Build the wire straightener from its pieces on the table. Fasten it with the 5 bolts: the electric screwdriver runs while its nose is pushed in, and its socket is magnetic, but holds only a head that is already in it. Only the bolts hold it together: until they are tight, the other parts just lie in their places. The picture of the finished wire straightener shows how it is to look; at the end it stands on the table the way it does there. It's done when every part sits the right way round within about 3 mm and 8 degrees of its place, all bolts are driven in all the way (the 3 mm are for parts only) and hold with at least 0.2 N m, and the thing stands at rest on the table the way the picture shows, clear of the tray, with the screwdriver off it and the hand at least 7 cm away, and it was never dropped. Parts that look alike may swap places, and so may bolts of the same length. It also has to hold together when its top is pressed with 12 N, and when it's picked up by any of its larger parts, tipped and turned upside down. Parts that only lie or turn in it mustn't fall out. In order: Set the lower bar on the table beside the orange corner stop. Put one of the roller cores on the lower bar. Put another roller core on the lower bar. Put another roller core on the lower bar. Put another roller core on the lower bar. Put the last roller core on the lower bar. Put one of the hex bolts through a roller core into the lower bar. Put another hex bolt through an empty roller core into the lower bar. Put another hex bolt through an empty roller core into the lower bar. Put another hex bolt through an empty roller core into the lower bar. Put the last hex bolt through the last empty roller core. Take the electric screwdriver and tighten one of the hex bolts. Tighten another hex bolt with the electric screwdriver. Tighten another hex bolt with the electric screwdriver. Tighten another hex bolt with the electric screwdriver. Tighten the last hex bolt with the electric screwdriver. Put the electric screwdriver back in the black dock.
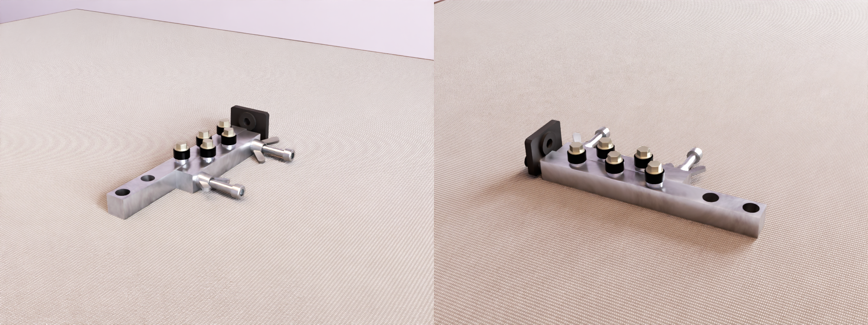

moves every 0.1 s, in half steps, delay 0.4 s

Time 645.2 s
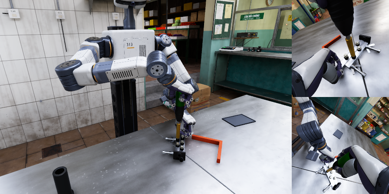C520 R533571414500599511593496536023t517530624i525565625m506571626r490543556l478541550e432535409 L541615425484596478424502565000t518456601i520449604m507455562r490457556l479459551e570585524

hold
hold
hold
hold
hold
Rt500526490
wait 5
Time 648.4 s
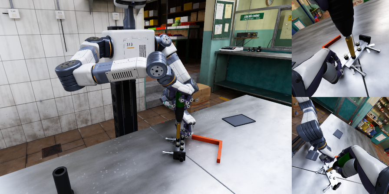C520 R533571414500599511593496536023t516530624i525565626m506571626r490543556l478541550e432535409 L541615425484596478424502565000t518456601i520449604m507455562r490457556l479459551e570585524

R503512496
Ri498490497
hold
R502512495
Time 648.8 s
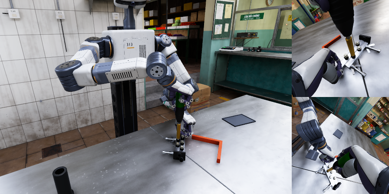C520 R533572414500599511593496536023t516530624i525565626m506571626r490543556l478541550e432535409 L541615425484596478424502565000t518456601i520449604m507455562r490457556l479459551e570585524

Rt502527489
hold
R503512496
hold
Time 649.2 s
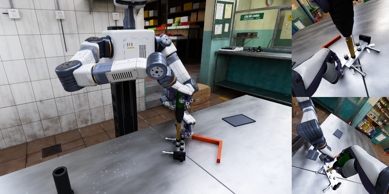C520 R533572414500599511593496536023t516530624i525564625m506571626r490543556l478541550e432536409 L541615425484596478424502565000t518456601i520449604m507455562r490457556l479459551e570585524

hold
R502512495
hold
R502512495
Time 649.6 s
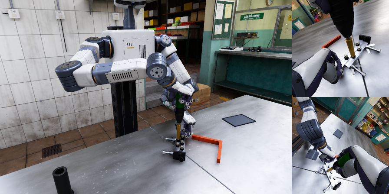C520 R533572414500599511593496536023t516530624i525564625m506571626r490543556l478541550e432536409 L541615425484596478424502565000t518456601i520449604m507455562r490457556l479459551e570585524

hold
R503512494i497490497
Rt503528489
R503512496
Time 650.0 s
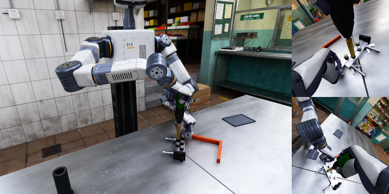C520 R533573414500599511593496536023t516530624i525564625m506571626r490543556l478541550e432536409 L541615425484596478424502565000t518456601i520449604m507455562r490457556l479459551e570585524

hold
R502512495
hold
hold
